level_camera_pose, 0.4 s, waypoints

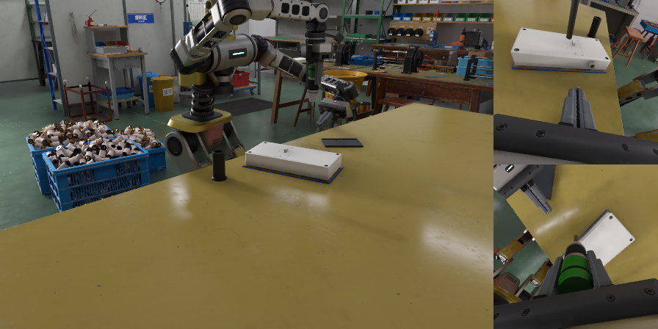R 224 214 1342, 2 100 0, 46 -1 -89, 36. L 277 392 1442, -62 46 -63, -72 -2 69, 2. Base. Camera 490, 0 36 93, 100 0 0
R556554585502600500546499411036 L569598611438546437428498569002 B500500500

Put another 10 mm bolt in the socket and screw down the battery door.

R555553594502600500546500411027 L559599598445519419418500557000
